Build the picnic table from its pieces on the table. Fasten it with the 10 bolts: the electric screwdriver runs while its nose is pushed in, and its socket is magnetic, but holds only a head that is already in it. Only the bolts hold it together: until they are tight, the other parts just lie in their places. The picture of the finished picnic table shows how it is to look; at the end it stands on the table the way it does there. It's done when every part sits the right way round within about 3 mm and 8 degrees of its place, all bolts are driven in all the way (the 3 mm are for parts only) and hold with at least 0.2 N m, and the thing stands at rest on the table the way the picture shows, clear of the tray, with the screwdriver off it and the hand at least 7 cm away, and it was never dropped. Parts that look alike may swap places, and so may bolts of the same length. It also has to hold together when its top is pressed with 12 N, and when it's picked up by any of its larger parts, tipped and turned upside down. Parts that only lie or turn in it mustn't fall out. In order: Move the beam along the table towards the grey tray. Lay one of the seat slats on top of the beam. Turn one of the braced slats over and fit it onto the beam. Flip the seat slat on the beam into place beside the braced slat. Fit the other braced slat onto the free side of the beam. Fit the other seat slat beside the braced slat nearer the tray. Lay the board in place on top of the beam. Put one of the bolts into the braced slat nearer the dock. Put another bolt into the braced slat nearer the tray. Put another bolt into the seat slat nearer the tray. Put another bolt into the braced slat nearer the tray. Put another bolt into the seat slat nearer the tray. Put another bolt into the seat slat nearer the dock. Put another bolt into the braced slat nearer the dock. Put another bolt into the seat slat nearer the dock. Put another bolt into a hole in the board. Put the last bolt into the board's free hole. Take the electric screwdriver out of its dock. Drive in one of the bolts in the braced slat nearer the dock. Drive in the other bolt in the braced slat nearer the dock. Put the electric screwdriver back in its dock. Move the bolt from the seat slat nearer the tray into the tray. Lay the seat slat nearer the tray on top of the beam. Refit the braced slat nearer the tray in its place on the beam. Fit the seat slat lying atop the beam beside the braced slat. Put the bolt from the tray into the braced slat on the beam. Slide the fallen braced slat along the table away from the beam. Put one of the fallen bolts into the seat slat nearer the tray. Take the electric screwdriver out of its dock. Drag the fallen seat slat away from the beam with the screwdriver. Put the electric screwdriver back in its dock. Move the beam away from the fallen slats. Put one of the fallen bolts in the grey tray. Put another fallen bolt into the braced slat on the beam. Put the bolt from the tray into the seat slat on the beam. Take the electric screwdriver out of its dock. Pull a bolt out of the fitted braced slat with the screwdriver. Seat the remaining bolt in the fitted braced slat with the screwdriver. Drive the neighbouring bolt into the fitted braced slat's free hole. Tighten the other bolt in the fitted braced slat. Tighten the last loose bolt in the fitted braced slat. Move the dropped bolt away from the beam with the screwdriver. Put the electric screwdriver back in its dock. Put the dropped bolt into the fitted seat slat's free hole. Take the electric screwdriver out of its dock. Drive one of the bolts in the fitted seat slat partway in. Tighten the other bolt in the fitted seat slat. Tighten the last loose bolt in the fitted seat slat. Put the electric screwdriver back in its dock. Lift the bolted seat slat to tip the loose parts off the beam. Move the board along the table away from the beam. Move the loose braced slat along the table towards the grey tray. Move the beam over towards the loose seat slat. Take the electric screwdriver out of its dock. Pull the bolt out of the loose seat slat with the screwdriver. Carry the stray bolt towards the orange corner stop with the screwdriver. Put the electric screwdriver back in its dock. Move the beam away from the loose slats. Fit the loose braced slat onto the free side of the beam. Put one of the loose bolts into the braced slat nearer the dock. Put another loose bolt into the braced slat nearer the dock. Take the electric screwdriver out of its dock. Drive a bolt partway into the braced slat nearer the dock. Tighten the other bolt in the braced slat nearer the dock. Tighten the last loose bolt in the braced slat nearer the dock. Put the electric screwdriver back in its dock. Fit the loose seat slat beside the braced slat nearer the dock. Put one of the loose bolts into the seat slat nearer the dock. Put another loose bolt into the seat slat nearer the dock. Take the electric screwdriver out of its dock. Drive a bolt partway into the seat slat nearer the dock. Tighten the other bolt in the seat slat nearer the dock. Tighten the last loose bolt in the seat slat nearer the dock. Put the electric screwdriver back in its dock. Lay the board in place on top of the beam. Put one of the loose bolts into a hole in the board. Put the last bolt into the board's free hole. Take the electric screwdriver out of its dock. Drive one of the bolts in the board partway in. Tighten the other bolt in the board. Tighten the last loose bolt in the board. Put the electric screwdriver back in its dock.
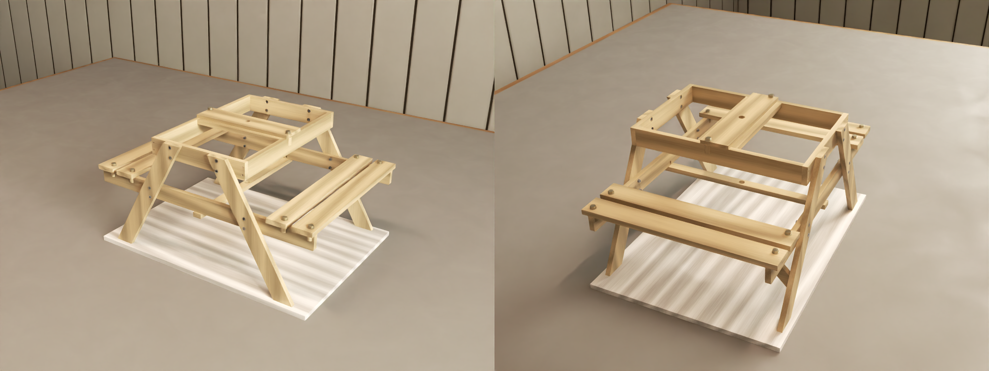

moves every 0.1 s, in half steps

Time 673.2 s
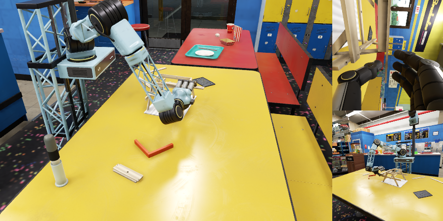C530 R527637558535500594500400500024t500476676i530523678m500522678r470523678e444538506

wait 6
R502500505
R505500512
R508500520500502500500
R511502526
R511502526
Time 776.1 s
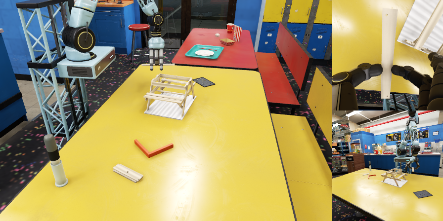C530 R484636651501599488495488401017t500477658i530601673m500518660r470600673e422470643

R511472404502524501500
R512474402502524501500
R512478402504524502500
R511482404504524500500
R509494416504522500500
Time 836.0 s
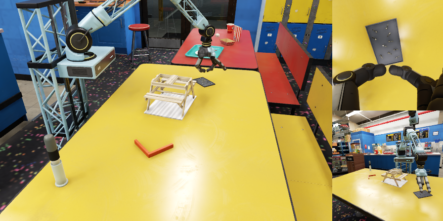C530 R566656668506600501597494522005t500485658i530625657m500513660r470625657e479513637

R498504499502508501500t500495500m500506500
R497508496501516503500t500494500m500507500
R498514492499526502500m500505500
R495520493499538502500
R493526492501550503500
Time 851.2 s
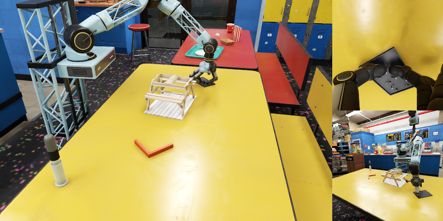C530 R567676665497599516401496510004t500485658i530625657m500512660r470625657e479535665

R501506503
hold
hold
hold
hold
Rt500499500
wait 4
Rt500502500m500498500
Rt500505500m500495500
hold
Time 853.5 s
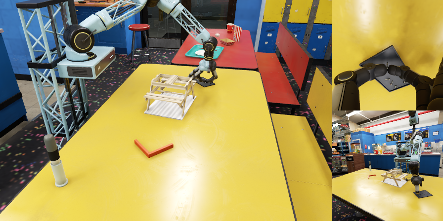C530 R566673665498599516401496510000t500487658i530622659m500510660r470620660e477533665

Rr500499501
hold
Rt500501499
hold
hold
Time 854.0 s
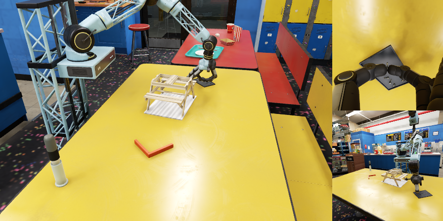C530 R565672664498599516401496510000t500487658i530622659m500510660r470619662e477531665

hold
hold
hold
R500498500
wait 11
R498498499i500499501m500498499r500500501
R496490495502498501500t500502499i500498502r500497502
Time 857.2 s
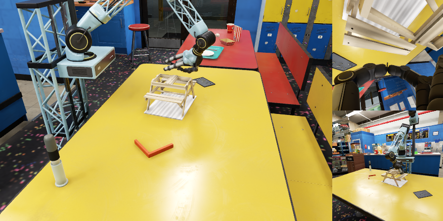C530 R522636623460577550408465481000t500487658i530617664m500510660r470611667e474503626

R434470433529492509500
R432472432530494507500e507496431
R433476430534494505500
R432478427535496503500
R429482426536496501500
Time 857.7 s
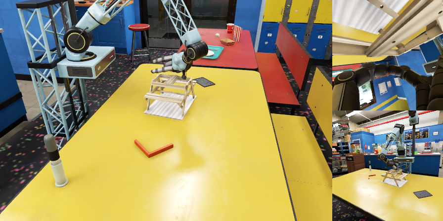C530 R505630607456561566410469468000t500487658i530617664m500510660r470611667e475501607

R426484426537496499500
R425488428539498496500
R424490425538498493500
R422492426538498493500
R425496428537500490500
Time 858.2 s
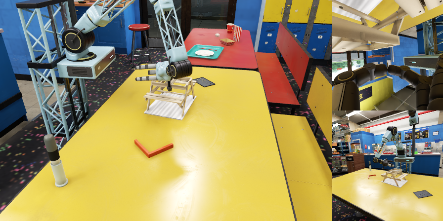C530 R483626586457535584410490458000t500487658i530617664m500510660r470611667e476504583

R434510437532502490500
R444524447528500490500
R461544463522500493500e522560442
R477562476514500496500
R490570490
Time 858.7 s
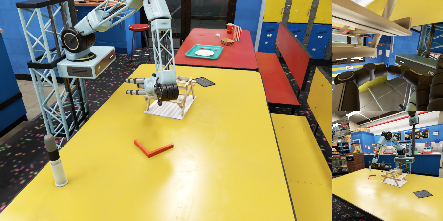C530 R472636575461520590409505459000t500487658i530617664m500510660r470611667e479518563

R496566498
R500552500
R500538500
R498522499
R500512500
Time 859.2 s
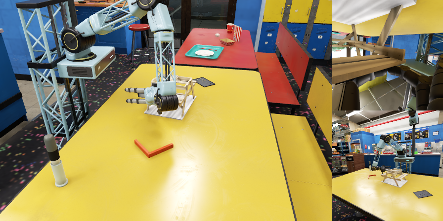C530 R472647574460520590409505459000t500487658i530617664m500510660r470611667e484529560

hold
hold
hold
hold
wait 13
R497502501
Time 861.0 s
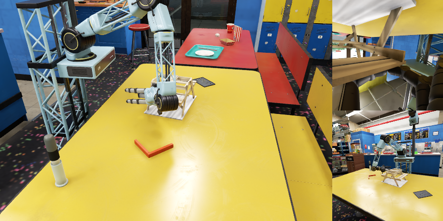C530 R472647575460520590409505459000t500487658i530617664m500510660r470611667e484529560

R497504501
R497506501
R500506500
hold
hold
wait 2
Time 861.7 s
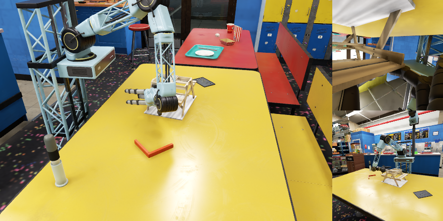C530 R471649575460520590409505459000t500487658i530617664m500510660r470611667e484530559

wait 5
Rm500497498
R500502500
R500504500
R500504500
hold
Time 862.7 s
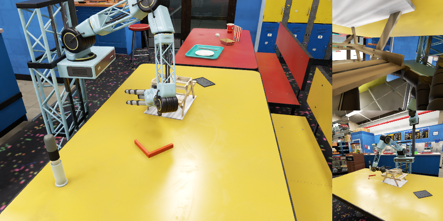C530 R471649575460520590409505459000t500487658i530617664m500510660r470611667e485530559

hold
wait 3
Rt500501499m500499499
Rt500499500m500501500
hold
Rm500501500
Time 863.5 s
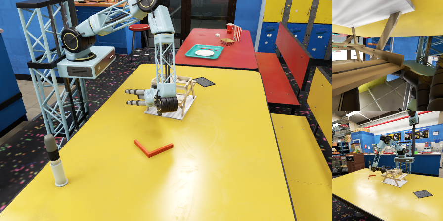C530 R472649575460520590409505459000t500486658i530617664m500510660r470611667e485530559

Rt500498500i500502498m500503500r500504497
Rt500499500i500505496r500508494
Ri500506495m500502500r500510492
Ri500505496r500509493
Ri500505495r500506495
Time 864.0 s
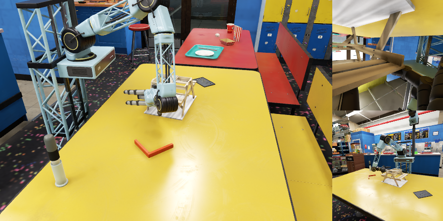C530 R472649575460520590409505459004t500485658i530621661m500513660r470619661e485530559

Rr500504497
Ri500503497
Ri500505496
hold
hold
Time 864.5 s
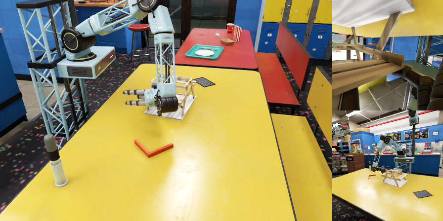C530 R472649575460520590409505459004t500485658i530622659m500513660r470625657e485530559

Ri500501499
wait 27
R498498499
R498492499
R501484498
R502482496
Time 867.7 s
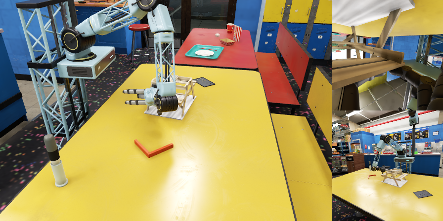C530 R472648574460520590409505459004t500485658i530625657m500513660r470625657e484529559

R505478496500498500500t500497500m500502500
R513462498498496499500t500494500m500506500
R522444505495492497500t500493500m500506500
R530432521490488493500m500505500
R538426534489484492500
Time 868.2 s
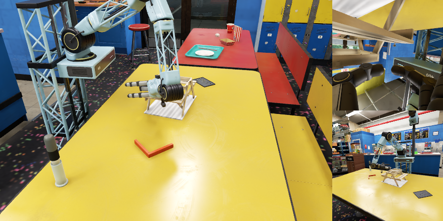C530 R476636575456525586412505454016t500479658i530625657m500518660r470625657e480517566

R543426546487482491500
R547434552485480490500
R552444560482478486500
R558456565482474483500
R566472572482472483500
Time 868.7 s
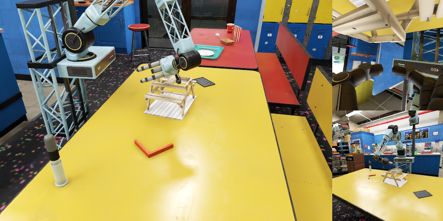C530 R487621588446541573422506438018t500478658i530625657m500520660r470625657e472499588

R570484576481472481500
R568492580482472479500
R564496584483472477500
R566502585481474476500
R567506583482474474500
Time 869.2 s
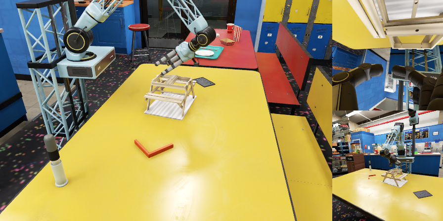C530 R507618611439565545445506417018t500478658i530625657m500520660r470625657e469494608

R565510582485472474500
R567516579485472474500
R566518576487474473500
R566520576488476471500
R562524574490476472500
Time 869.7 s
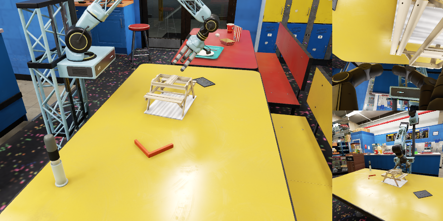C530 R526623632449583521470505405018t500478658i530625657m500520660r470625657e468496624

R562530572490474472500
R562536570491474470500
R563540568493476471500
R559546568495478472500
R555554566497478471500
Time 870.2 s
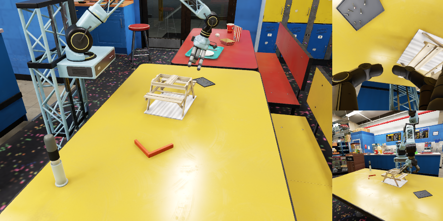C530 R543633651468595504494502400018t500478658i530625657m500520660r470625657e470502639

R549558560499478472500
R547564552498480474500
R545574547499484477500
R538582543500486479500
R536588539501486480500
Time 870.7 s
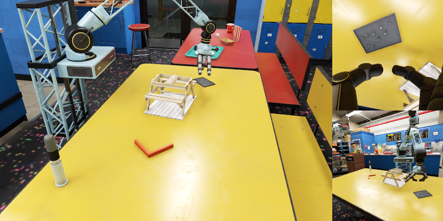C530 R556651666488599499512500401018t500478658i530625657m500520660r470625657e474512649

R534586534500486482500
R527578526501490485500
R517564518501492489500
R509544509500496491500
R504526502
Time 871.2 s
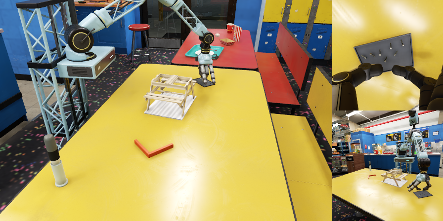C530 R563669674499600499522499402018t500478658i530625657m500520660r470625657e478524655

R499510497
R499502497
hold
hold
hold
hold
